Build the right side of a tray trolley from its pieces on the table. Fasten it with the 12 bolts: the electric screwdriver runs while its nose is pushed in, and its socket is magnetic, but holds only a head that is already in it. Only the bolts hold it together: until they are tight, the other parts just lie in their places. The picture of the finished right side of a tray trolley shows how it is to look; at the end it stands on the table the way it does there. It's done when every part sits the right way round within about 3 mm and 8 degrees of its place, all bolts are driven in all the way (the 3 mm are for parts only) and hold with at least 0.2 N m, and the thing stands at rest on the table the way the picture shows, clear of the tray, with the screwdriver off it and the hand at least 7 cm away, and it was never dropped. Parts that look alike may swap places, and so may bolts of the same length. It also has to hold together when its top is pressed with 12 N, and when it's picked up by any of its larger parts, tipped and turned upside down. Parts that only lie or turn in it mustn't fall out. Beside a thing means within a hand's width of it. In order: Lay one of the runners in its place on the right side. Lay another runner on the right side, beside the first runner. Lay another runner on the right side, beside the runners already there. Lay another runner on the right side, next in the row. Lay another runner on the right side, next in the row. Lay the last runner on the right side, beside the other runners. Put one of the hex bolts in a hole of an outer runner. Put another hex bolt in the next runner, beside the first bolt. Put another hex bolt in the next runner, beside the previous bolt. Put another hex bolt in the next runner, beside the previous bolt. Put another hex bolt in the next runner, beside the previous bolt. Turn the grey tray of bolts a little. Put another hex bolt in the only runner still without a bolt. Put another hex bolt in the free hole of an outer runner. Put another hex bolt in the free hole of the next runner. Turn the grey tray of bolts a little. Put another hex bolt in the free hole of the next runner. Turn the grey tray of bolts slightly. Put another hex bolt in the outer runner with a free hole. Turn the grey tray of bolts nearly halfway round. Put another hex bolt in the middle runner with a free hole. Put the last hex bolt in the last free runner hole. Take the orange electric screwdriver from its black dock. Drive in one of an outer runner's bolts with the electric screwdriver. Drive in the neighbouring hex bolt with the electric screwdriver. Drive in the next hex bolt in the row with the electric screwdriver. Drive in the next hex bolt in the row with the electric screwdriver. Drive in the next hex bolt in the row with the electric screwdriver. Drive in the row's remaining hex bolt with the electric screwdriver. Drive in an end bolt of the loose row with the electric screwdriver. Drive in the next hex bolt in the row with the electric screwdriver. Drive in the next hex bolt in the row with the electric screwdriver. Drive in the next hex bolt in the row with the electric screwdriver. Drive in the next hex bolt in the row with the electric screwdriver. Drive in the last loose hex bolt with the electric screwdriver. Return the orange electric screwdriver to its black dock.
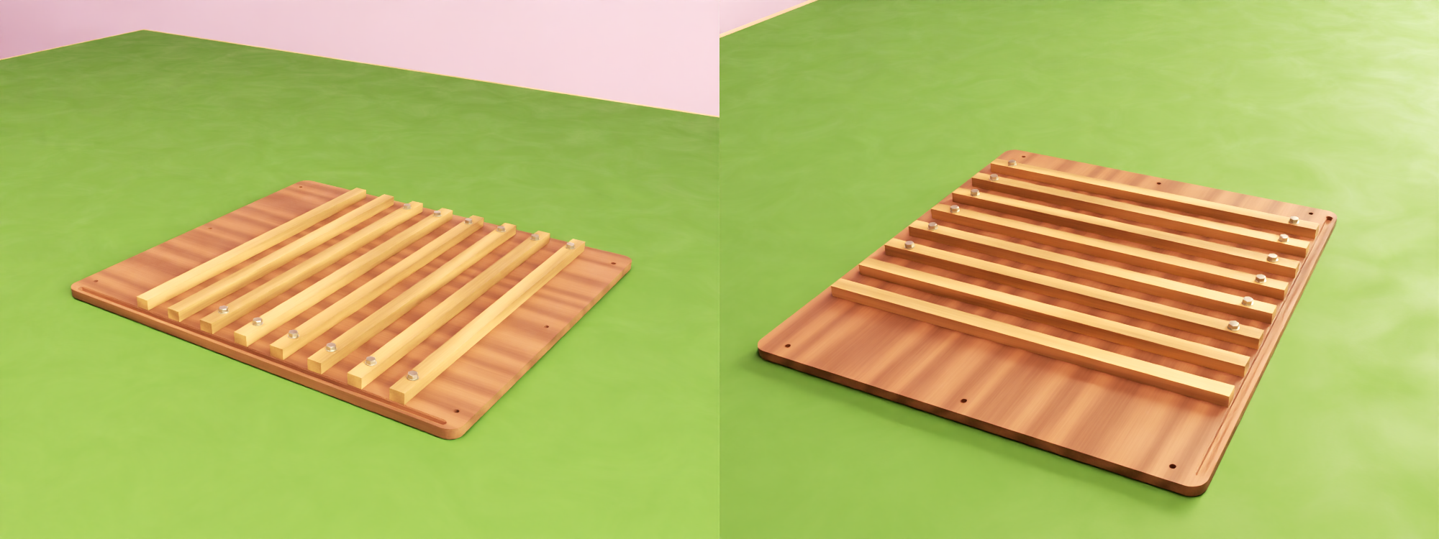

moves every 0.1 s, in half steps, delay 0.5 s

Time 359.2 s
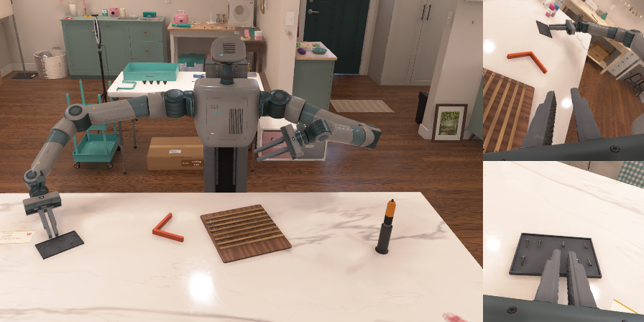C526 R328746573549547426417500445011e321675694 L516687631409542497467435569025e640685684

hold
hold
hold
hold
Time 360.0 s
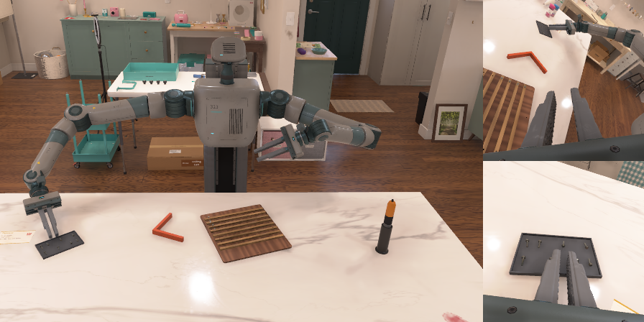C526 R328746573549547426417500445011e321675694 L516687631409542497467435569025e640685684

hold
hold
hold
hold
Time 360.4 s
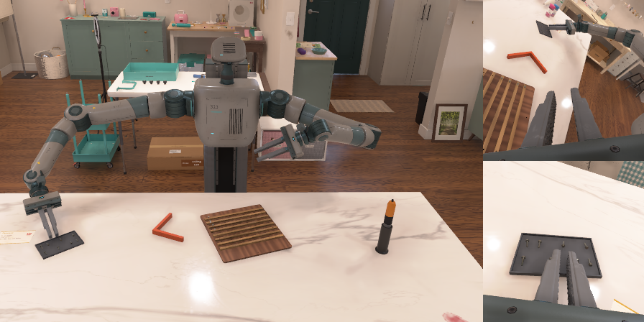C526 R328746573549547426417500445011e321675694 L516687631409542497467435569025e640685684

hold
hold
hold
hold
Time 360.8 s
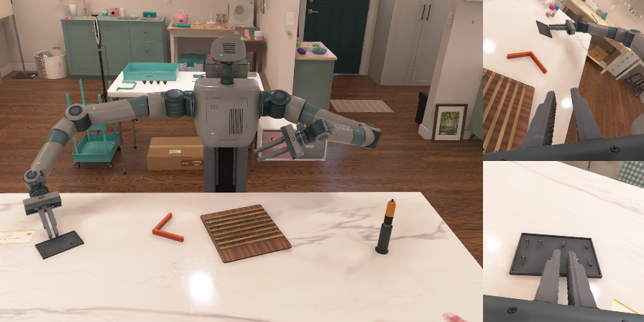C526 R328746573549547426417500445011e321675694 L516687631409542497467435569025e640685684

hold
hold
hold
hold
